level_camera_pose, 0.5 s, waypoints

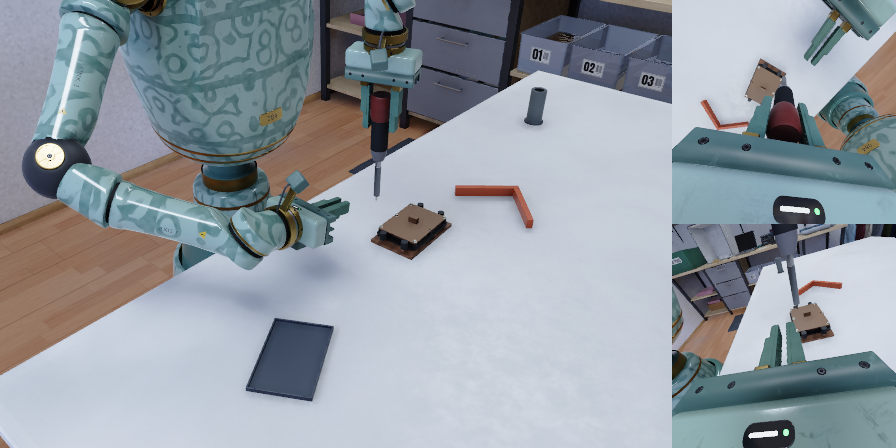R 5 573 916, 65 19 73, 75 0 -66, 8. L 73 433 952, -1 100 0, -93 -1 38, 34. Base. Camera 1446, 0 55 83, 100 0 0
R501643479565519573575500434008 L518608488499600500407499538034 B500500500

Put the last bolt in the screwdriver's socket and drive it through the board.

R501643479565519573575500434009 L532613491499600500405500470025 B500499500
